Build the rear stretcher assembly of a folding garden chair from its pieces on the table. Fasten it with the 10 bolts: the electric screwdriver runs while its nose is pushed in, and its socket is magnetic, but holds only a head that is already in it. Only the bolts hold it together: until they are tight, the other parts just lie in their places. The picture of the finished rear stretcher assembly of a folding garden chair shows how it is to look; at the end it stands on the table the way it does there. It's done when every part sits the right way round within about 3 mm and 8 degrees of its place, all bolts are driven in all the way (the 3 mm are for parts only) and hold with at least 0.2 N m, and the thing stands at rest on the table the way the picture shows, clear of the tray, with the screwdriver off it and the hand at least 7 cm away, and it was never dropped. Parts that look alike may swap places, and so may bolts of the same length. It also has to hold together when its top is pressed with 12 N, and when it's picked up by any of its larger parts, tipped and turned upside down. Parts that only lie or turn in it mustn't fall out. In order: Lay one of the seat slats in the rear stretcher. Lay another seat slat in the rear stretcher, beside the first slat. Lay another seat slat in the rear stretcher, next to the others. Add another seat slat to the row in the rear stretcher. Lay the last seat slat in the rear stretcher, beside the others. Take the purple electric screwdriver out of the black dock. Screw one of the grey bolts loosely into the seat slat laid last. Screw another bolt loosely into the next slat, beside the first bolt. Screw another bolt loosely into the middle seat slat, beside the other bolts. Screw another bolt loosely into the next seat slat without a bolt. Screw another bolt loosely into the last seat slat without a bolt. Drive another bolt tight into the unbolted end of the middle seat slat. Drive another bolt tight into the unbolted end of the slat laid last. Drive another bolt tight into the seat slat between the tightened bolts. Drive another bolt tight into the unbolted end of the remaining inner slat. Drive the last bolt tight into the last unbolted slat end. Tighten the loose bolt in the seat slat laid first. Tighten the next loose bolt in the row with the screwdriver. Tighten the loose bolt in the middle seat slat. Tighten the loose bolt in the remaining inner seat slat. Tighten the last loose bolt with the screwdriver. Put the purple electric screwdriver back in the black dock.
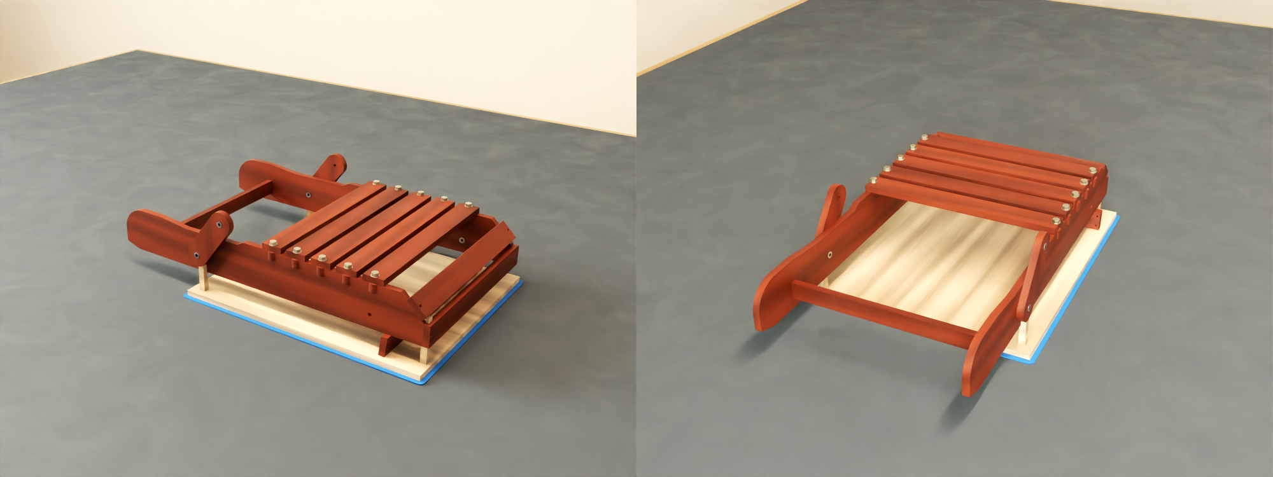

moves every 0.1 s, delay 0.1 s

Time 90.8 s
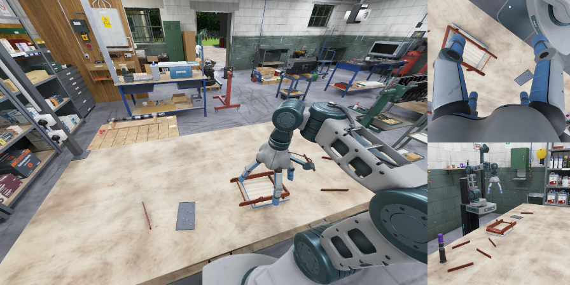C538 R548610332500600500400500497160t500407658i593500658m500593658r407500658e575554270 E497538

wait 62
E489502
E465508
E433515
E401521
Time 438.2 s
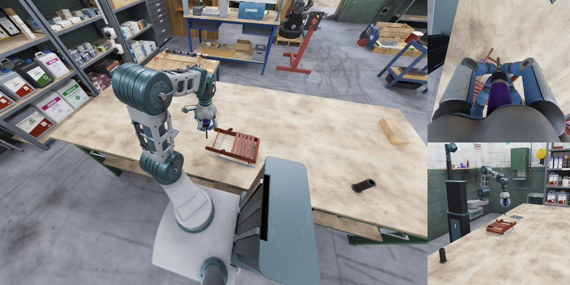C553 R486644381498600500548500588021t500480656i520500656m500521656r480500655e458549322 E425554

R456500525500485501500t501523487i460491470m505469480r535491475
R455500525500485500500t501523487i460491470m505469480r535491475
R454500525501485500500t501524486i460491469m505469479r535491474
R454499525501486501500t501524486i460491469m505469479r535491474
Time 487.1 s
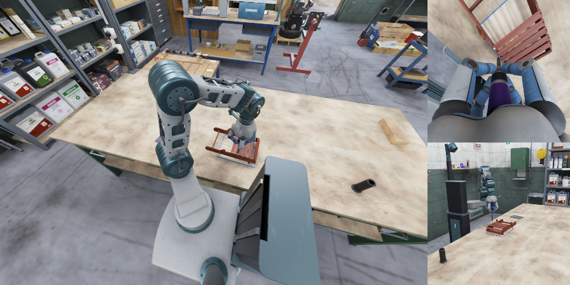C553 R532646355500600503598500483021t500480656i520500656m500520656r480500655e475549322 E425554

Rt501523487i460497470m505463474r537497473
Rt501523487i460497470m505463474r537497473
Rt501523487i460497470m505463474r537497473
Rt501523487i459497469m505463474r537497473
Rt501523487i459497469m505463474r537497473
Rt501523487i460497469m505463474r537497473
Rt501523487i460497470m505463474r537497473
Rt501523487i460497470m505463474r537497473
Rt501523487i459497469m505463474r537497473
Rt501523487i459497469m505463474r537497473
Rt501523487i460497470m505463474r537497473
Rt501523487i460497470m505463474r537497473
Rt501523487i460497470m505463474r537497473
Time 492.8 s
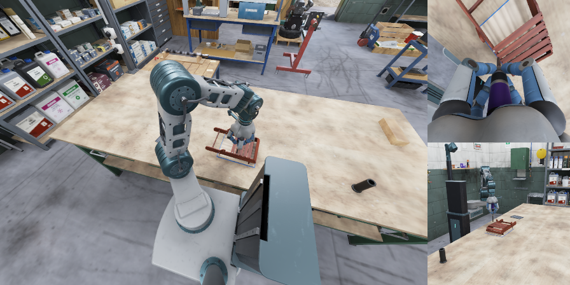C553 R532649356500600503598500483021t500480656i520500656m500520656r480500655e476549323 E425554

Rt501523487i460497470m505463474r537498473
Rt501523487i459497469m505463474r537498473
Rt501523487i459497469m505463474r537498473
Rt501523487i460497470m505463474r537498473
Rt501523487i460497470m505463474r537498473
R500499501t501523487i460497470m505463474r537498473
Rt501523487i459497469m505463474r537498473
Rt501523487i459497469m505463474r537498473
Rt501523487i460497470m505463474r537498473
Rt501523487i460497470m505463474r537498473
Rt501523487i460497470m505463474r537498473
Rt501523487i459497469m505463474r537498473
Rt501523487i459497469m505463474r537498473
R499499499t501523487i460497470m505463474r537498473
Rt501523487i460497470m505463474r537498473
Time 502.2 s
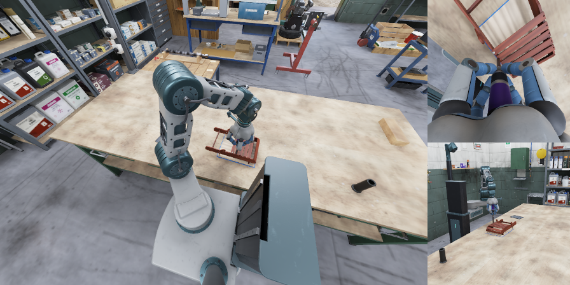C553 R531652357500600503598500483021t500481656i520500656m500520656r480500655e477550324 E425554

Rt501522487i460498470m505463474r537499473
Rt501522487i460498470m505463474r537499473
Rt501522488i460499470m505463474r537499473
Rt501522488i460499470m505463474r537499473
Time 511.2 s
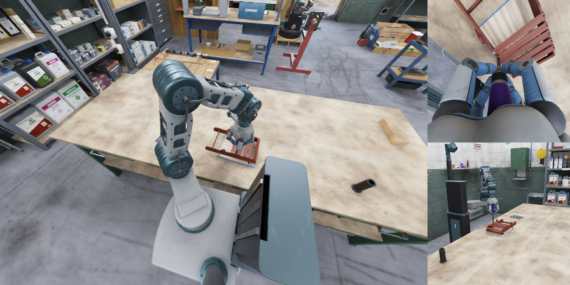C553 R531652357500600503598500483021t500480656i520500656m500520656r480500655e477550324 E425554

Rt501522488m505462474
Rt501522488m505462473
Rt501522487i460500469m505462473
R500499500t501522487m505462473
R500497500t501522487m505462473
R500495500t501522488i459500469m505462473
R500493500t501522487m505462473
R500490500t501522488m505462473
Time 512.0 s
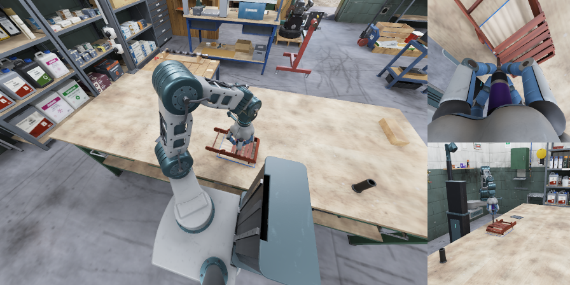C553 R531651357500600503598500483021t500480656i520500656m500520656r480500655e477550324 E425554

R499487500t501522488m505462473
R495486501500499500500t501522488m505462473
R488488504500497501500t501522487m505462473
R480491508500495500500t501522487m505462473
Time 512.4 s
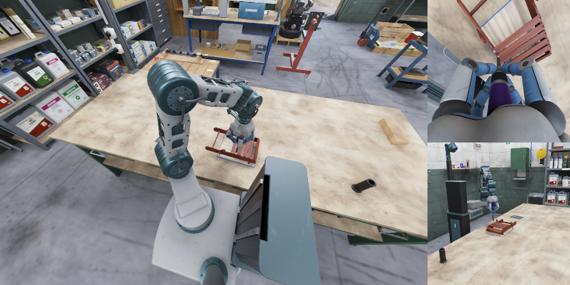C553 R530646357500600503599500483021t500480656i520500656m500520656r480500655e474549322 E425554

R473493510499493500500t501522488m505462473
R466496512499492500500t501522488m505462473
R462499514500491500500t501522488m505462473
R457499515500490500500t501522487m505462473
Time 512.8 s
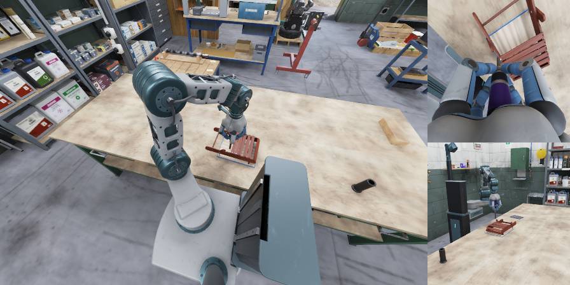C553 R520644361500600502600500492021t500480656i520500656m500520656r480500655e467548320 E425554

R453499516500489501500t501522487m505462473
R451498517500488501500t501522488m505462473
R450498517500487500500t501522488m505462473
R449499516500486500500t501522488m505462473
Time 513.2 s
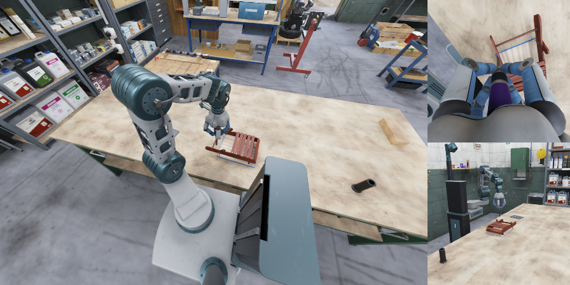C553 R500643368499600502600501509021t500480656i520500656m500520656r480500655e459548317 E425554

R449501516501486501500t501522487m505462473
R451501517501485501500t501522487m505462473
R452499517500485500500t501522488m505462473
R452498517500485500500t501522488m505462473
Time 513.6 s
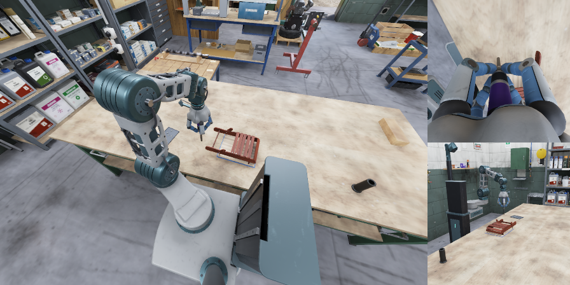C553 R479644376499600502595500530021t500480656i520500656m500520656r480500655e453548315 E425554

R452499517500485501500t501522488m505462473e487504506
R452499516500485501500t501522488m505462473
R451499515501485500500t501522488m505462473
R451498517501485500500t501522488m505462473
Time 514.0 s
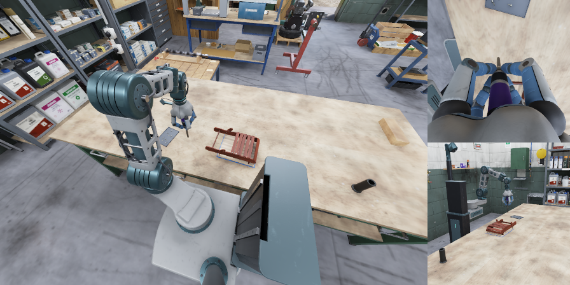C553 R458644383498600501587501550021t500480656i520500656m500520656r480500655e448550318 E425554

R452499518500486501500t501522488m505462473
R453500517500486501500t501522488m505462473
R456501516501487500500t501522488m505462473
R462504514501487500500t501522488m505462473
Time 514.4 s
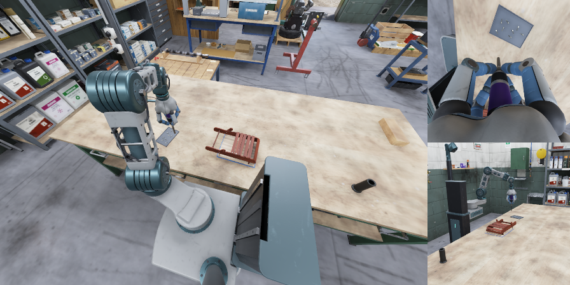C553 R437644391498600501574501568021t500480656i520500656m500520656r480500655e443552323 E425554

R468509512500488501500t501522488m505462473
R476515510500489501500t501522488m505462473
R481521507501490501500t501522488m505462473
R487526504501491501500t501521488m505462473
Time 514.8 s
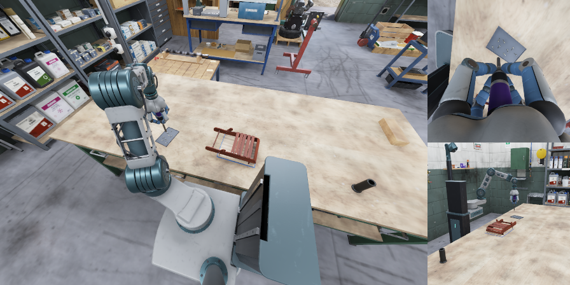C553 R423648397498600500560501580021t500481656i520500656m500520656r480500655e438556331 E425554

R493529502500492500500t501521488m505462473
R498527501500495500500t501522488m505462473
R500522500501497500500t501522488m505462473
R501516499t501521488m505462473
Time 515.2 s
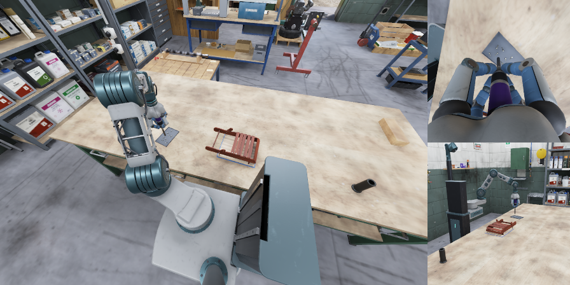C553 R419660398498600500551501586021t500480656i520500656m500520656r480500655e435560336 E425554

R501511499500499500500t501521488m505462473r537501473
Rt501521488m505462473r537501473
R500501500t501522488m505462473r537501473
Rt501522488m505462473r537501473
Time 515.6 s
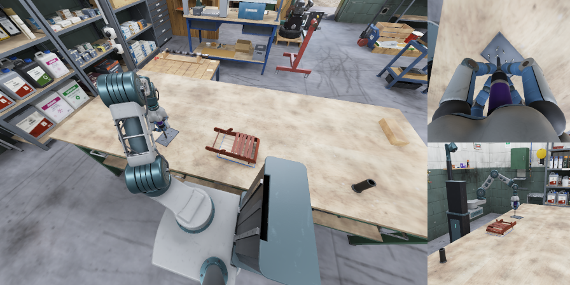C553 R419665398498600500549501587021t500480656i520500656m500520656r480500655e435561338 E425554

Rt501521488m505462473r537501473
Rt501521488m505462473r537501473
Rt501521488m505462473r537501473
Rt501521488m505462473r537501473
Rt501521488m505462473r537501473
Rt501521488m505462473r537501473
Rt501521488m505462473r537501473
Rt501521488m505462473r537501473
Rt501521488m505462473r537501473
Rt501521488m505462473r537501473
Rt501521488m505462473r537501473
Rt501521488m505462473r537501473
Rt501521488m505462473r537501473
Rt501521488m505462473r537501473
Rt501521488m505462473r537501473
Rt501521488m505462473r537501473
Rt501521488m505462473r537501473
Rt501521488m505462473r537501473
Rt501521488m505462473r537501473
Rt501521488m505462473r537501473
Rt501521488m505462473r537501473
Rt501521488m505462473r537501473
Rt501521488m505462473r537501473
Rt501521488m505462473r537501473
Rt501521488m505462473r537501473
Rt501521488m505462473r537501473
Rt501521488m505462473r537501473
Rt501521488m505462473r537501473
Rt501521488m505462473r537501473
Rt501521488m505462473r537501473
Rt501521488m505462473r537501473
Rt501521488m505462473r537501473
Rt501521488m505462473r537501473
Rt501521488m505462473r537501473
Rt501521488m505462473r537501473
Rt501521488m505462473r537501473
Rt501521488m505462473r537501473
Rt501521488m505462473r537501473
Rt501521488m505462473r537501473
Rt501521488m505462473r537501473
Rt501521488m505462473r537501473
Rt501521488m505462473r537501473
Rt501521488m505462473r537501473
Rt501521488m505462473r537501473
Rt501521488m505462473r537501473
Rt501521488m505462473r537501473
Rt501521488m505462473r537501473
Rt501521488i459501469m505462473r537501473
Rt501521488i459501469m505462473r537501473
Rt501521488i459501469m505462473r537501473
Rt501521488i459501469m505462473r537501473
Rt501521488i459501469m505462473r537501473
Rt501521488i459501469m505462473r537501473
Rt501521488i459501469m505462473r537501473
Rt501521488i459501469m505462473r537501473
Rt501521488i459501469m505462473r537501473
Rt501521488i459501469m505462473r537501473
Rt501521488i459501469m505462473r537501473
Rt501521488i459501469m505462473r537501473
R499500499t501521488i459501469m505462473r537501473
R496502496t501521488i459501469m505462473r537501473
R495503495t501521488i459501469m505462473r537501473
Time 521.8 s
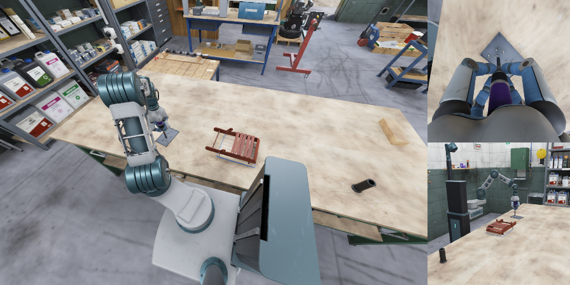C553 R419666398498600500549501587021t500480656i520500656m500520656r480500655e435561339 E425554

R496503497t501521488i459501469m505462473r537501473
R499502499t501521488i459501469m505462473r537501473
R501502500t501521488i459501469m505462473r537501473
R502501499t501521488i459501469m505462473r537501473
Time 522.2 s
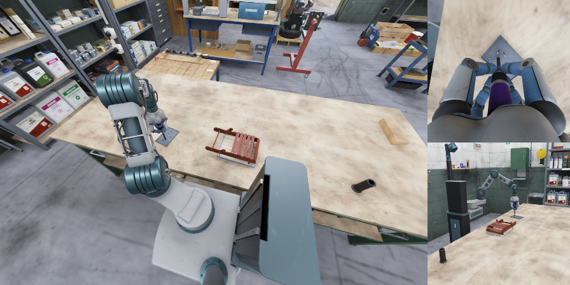C553 R418667397498600500549501587021t500480656i520500656m500520656r480500655e434562338 E425554

R503500499501498500500t501521488i460501469m505462473r537501473
R504500498500496500500t501521488i460501469m505462473r537501473
R506500497500493500500t501521488i460501469m505462473r537501473
R507500497500492500500t501521488i459501469m505462473r537501473
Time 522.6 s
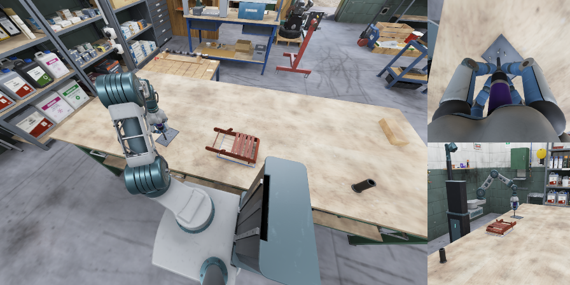C553 R419668396498600501547500588021t500480656i520500656m500520656r480500655e434561338 E425554

R507500496500491500500t501521488i459501469m505462473r537501473
R506500496500493500500t501521488i459501469m505462473r537501473
R505500497500496500500t501521488i460501470m505462473r537501473
R504500498t501521488m505462473r537501473
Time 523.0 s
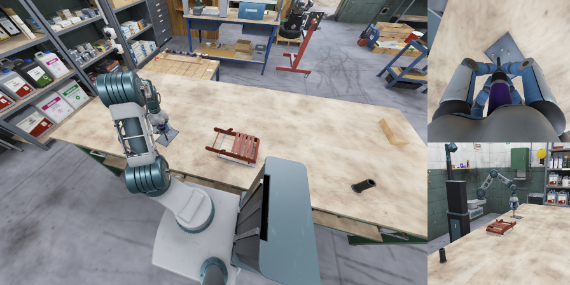C553 R421668395497600501536500593021t500480656i520500656m500520656r480500655e436560337 E425554

R502498499t501521488i460501469m505462473r537501473
R500497500t501521488i459501469m505462473r537501473
R499496501t501521488m505462473r537501473
R498496502t501521488i459501469m505462473r537501473
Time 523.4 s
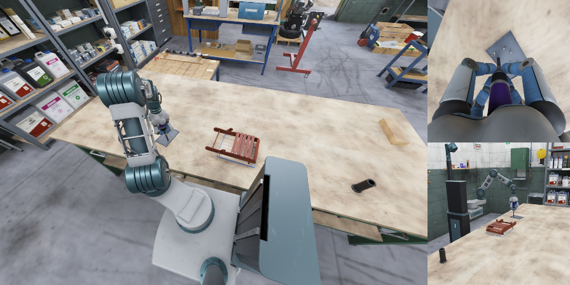C553 R422667394497600501535500594021t500480656i520500656m500520656r480500655e436560336 E425554

R496497504t501521488i459501469m505462473r537501473
R495499505t501521488i459501469m505462473r537501473
R496499505t501521488i459501469m505462473r537501473
R498499503t501521488i459501469m505462473r537501473
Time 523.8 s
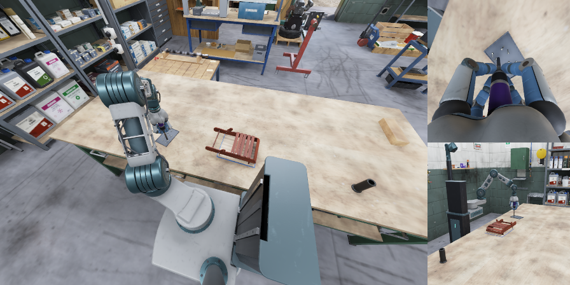C553 R421666396497600501535500594021t500480656i520500656m500520656r480500655e436560337 E425554

R499499501t501521488i459501469m505462473r537501473
Rt501521488i459501469m505462473r537501473
Rt501521488i459501469m505462473r537501473
Rt501521488i459501469m505462473r537501473
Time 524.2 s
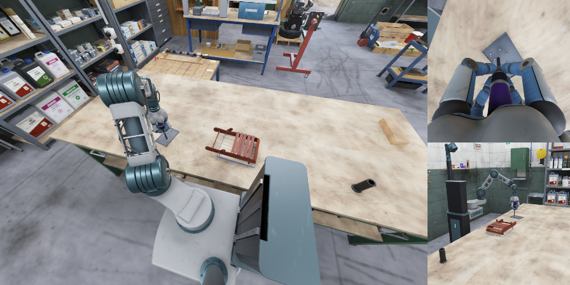C553 R420666397497600501535500594021t500480656i520500656m500520656r480500655e435561338 E425554

Rt501521488i459501469m505462473r537501473
Rt501521488i459501469m505462473r537501473
Rt501521488i459501469m505462473r537502473
Rt501521488i459501469m505462473r537502473
Rt501521488i459501469m505462473r537502473
Rt501521488i459501469m505462473r537502473
Rt501521488i459501469m505462473r537502473
Rt501521488i459501469m505462473r537502473
Rt501521488i459501469m505462473r537502473
Rt501521488i459501469m505462473r537502473
Rt501521488i459501469m505462473r537502473
Rt501521488i459501469m505462473r537502473
Rt501521488i459501469m505462473r537502473
Rt501521488i459501469m505462473r537502473
Rt501521488i459501469m505462473r537502473
Rt501521488i459501469m505462473r537502473
Rt501521488i459501469m505462473r537502473
Rt501521488i459501469m505462473r537502473
Rt501521488i459501469m505462473r537502473
Rt501521488i459501469m505462473r537502473
Rt501521488i459501469m505462473r537502473
Rt501521488i459501469m505462473r537502473
Rt501521488i459501469m505462473r537502473
Rt501521488i459501469m505462473r537502473
Rt501521488i459501469m505462473r537502473
Rt501521488i459501469m505462472r537502473
Rt501521488i459501469m505462472r537502473
Rt501521488i459501469m505462473r537502473
Rt501521488i459501469m505462473r537502473
Rt501521488i459501469m505462473r537502473
Rt501521488i459501469m505462472r537502473
Rt501521488i459501469m505462472r537502473
Rt501521488i459501469m505462472r537502473
Rt501521488i459501469m505462473r537502473
Rt501521488i459501469m505462473r537502473
R500499499t501521488i459501469m505462472r537502473
R500499496t501521488i459501469m505462472r537502473
R500499495t501521488i459501469m505462472r537502473
R500500497t501521488i459501469m505462472r537502473
R500502500t501521488i459501469m505462472r537502473
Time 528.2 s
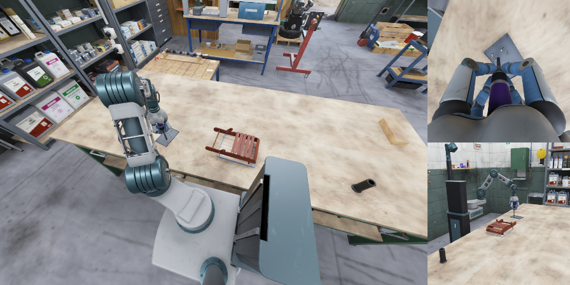C553 R420666395497600501535500594021t500480656i520500656m500520656r480500655e435560337 E425554

R501502500t501521488i459501469m505462472r537502473
Rt501521488i459501469m505462472r537502473
R503499498t501521488i459501469m505462472r537502473
R504500498t501521488i459501469m505462472r537502473
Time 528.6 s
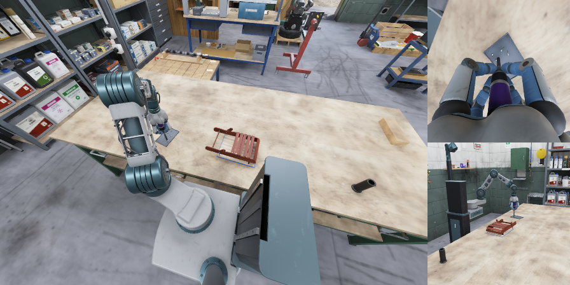C553 R421667395497600501535500594021t500480656i520500656m500520656r480500655e435560337 E425554

R504500499t501521488i459501469m505462472r537502473
R503498499t501521488i459501469m505462472r537502473
R502497499t501521488i460501469m505462472r537502473
R502496499t501521488i460501469m505462472r537502472
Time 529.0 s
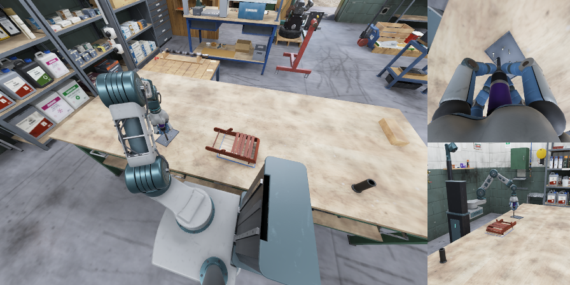C553 R422667395497600501535500594021t500480656i520500656m500520656r480500655e436560337 E425554

R502496499t501521488i459501469m505462473r537502473
R503496499t501521488i459501469m505462473r537502473
R503497499t501521488i459501469m505462472r537502473
R503497499t501521488i460501469m505462472r537502472
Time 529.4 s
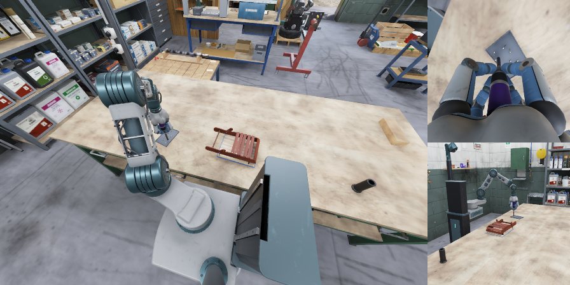C553 R423666394497600501535500594021t500480656i520500656m500520656r480500655e437559336 E425554

R503498499t501521488i460501469m505462472r537502472
R503498498t501521488i460501469m505462472r537502472
R503499498t501521488i459501469m505462472r537502472
R503499498t501521488i459501469m505462472r537502473
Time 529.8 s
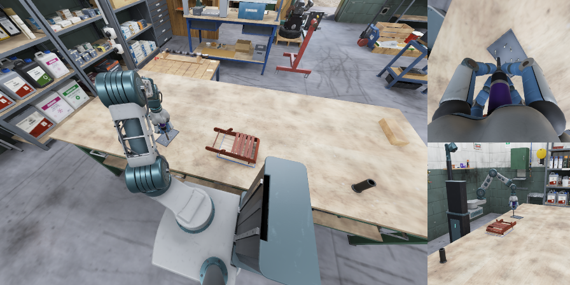C553 R424665394497600501535500594021t500480656i520500656m500520656r480500655e437559335 E425554

R503500498t501521488i460502469m505462472r537502472
Rt501521488i460502469m505462472r537502472
R501500499t501521488i460502469m505462472r537502472
Rt501521488i459502469m505462473r537502473
